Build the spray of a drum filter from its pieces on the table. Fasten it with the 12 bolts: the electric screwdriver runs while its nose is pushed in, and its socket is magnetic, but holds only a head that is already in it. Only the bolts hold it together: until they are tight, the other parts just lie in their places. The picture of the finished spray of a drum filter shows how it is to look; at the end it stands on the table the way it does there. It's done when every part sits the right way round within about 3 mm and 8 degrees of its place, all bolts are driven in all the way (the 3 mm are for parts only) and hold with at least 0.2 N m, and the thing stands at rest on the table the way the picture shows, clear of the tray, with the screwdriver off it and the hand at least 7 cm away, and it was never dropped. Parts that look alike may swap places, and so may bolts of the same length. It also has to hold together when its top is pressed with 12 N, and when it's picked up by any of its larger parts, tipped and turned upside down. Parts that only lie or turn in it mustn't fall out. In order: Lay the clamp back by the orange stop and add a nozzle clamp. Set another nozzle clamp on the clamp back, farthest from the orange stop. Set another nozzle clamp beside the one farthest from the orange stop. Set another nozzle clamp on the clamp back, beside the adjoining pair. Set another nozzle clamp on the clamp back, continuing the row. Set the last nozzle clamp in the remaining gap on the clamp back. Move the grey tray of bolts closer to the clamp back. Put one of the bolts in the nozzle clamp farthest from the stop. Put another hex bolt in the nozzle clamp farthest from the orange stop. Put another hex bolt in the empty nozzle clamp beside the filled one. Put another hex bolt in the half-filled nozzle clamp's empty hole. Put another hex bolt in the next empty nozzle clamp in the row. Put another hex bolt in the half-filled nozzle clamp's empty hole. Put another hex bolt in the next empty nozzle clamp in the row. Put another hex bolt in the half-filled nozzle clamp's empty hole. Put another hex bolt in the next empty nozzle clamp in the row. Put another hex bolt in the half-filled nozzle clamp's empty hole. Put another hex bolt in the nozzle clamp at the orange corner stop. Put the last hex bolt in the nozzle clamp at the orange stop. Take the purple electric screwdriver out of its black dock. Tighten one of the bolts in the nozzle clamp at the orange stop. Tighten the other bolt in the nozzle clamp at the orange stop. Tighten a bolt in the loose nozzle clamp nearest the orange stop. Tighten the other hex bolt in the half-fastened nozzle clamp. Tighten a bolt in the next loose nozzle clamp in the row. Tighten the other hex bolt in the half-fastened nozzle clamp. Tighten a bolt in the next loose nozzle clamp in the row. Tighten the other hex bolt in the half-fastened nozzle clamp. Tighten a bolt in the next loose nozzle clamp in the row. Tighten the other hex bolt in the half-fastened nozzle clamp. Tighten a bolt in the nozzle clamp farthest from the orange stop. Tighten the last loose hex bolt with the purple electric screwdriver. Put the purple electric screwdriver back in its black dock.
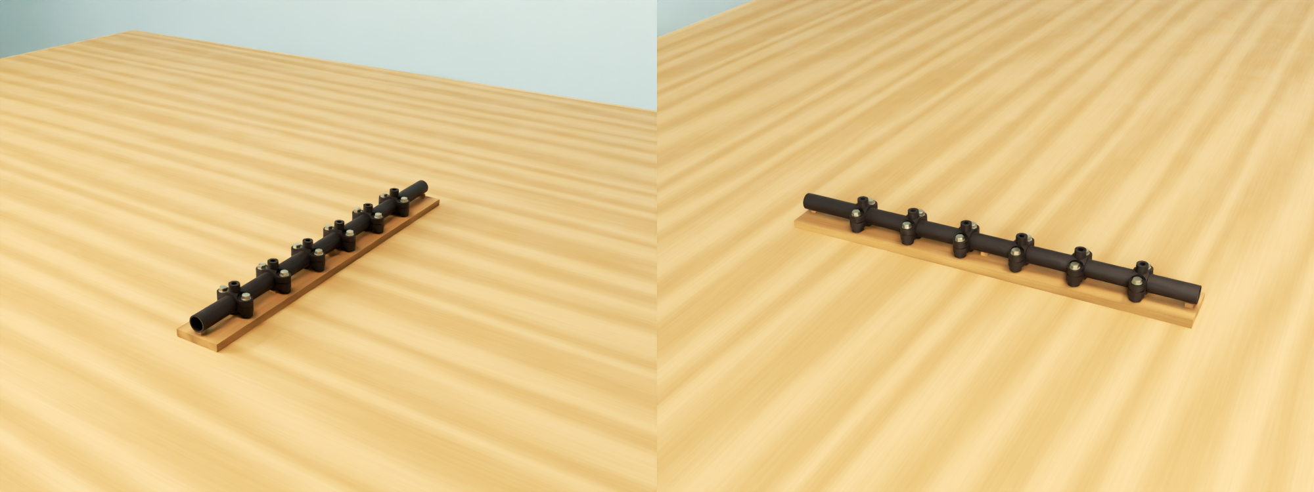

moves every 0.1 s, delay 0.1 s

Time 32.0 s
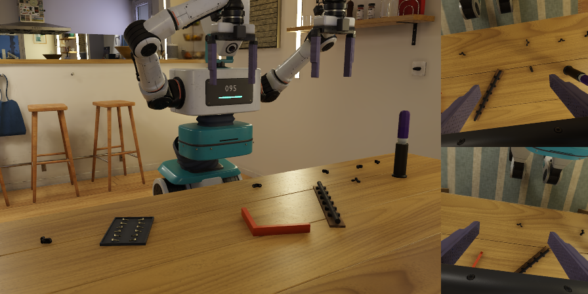C511 R508511567500600498585501553128e445479551 L585506569500600500587500550128e593473637

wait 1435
R500497500 L500497500
R500493500e500493500 L500493500e500493500
R500487500e500486500 L500487500e501486501
R500483500e499481499 L500482500e501481501
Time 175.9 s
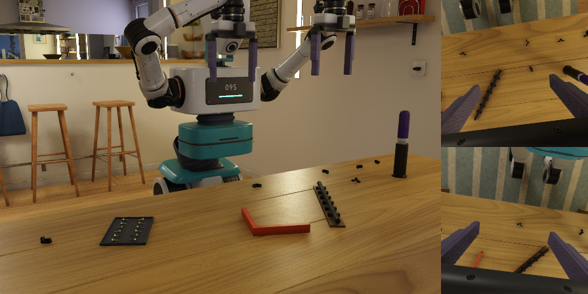C511 R508508567500600498585501553128e445475551 L585502569500600500587500550128e593470637

R500479500e500478499 L500478500e501478500
R500474500e500474500 L500474500e501474500
R500470500e500470500 L500471500e501470500
R500468500e500466498 L500468500e502466500
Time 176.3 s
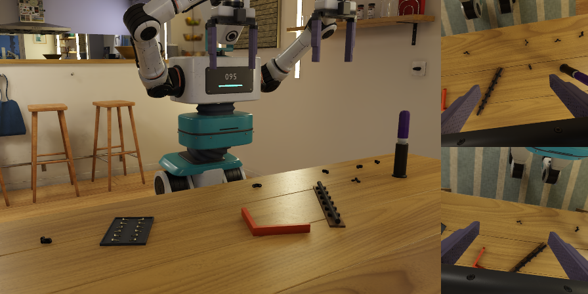C511 R508495566500600498585501553128e445464552 L585489570500600500587500550128e592459637

R500466500e500463496 L500466500e505462500
R500465500e499461494 L500465499e508459500
R500465500e499459491 L500465499e511457499
R500466500e500459487 L500466499e515455499
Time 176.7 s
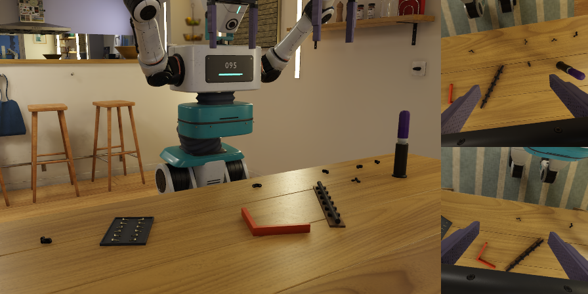C511 R508481567501600499585500553128e445450555 L585476570500600498586501550128e588446637

R500468500e500460484 L500467499e519455499
R500470500e501462480 L500469498e522456498
R500473500e502464478 L500472497e525457497
R500478500e502468476 L500477497e527461496
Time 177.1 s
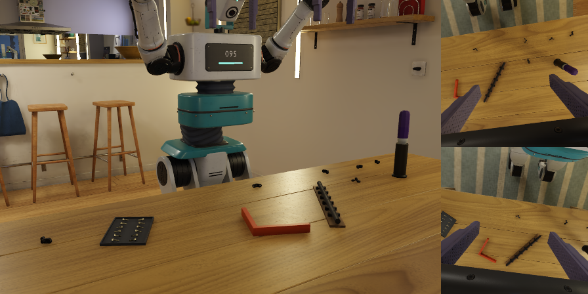C511 R508467567501600499585500553128e444437558 L585461570500600497587501550128e586434638

R500482500e502473475 L500482498e528465496
R500487500e502478475 L500487498e527471497
R500493500e502484477 L500492498e525477497
Re501490481 Le521484498
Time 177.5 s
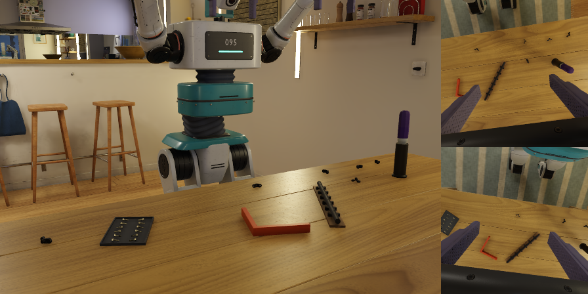C511 R508462567500600498585501553128e445431555 L585457570500600498587500550128e589426637

Re500493486 Le516489499
hold
hold
hold
